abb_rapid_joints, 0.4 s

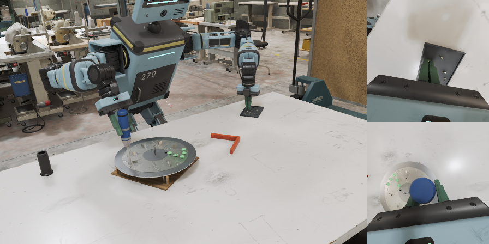R joints 119 75 -79 91 -99 71 -163, 594 -512 198, 50 0 -87, 0 -100 0, 34. L joints 125 56 -113 107 -94 70 166, 488 308 15, 1 0 -100, 91 41 1, 2. Torso joints 354. Base. Camera 1489 -1026 645, -69 60 -39, 67 74 -6
T_ROB_R: MoveAbsJ [118.9,74.6,-78.6,90.5,-98.9,70.7,-163.2], vmax, fine, tool0;
T_ROB_R: g_MoveTo 34.0;
T_ROB_L: MoveAbsJ [124.7,56.3,-113.1,106.9,-93.9,70.3,165.5], vmax, fine, tool0;
T_ROB_L: g_MoveTo 1.7;
Set_torso [354.4];
Set_base [0.0,0.0,0.0];

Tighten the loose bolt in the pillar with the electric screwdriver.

T_ROB_R: MoveAbsJ [118.6,74.8,-78.7,90.8,-98.9,70.5,-163.0], vmax, fine, tool0;
T_ROB_R: g_MoveTo 0.0;
T_ROB_L: MoveAbsJ [124.6,56.4,-113.2,107.0,-93.9,70.2,165.5], vmax, fine, tool0;
T_ROB_L: g_MoveTo 0.0;
Set_base [-0.1,0.0,0.0];
